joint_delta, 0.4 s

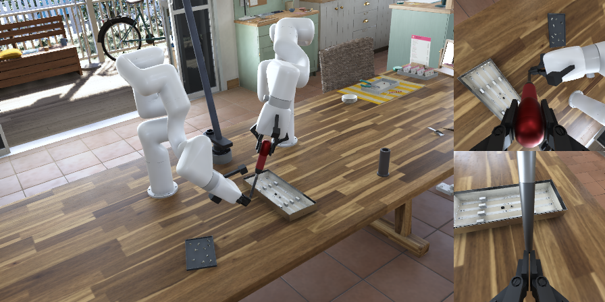R joints -14 2 20 149 80 41 -138, 437 -182 82, 18 68 -71, 97 -26 0, 2. L joints 22 13 20 99 16 60 1, 459 -88 269, -8 -34 -94, -54 -77 33, 35. Camera 1476 -857 920, -76 46 -46, 55 83 -8

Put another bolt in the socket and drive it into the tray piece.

R500495500501498502504498 L499499500500501501499465
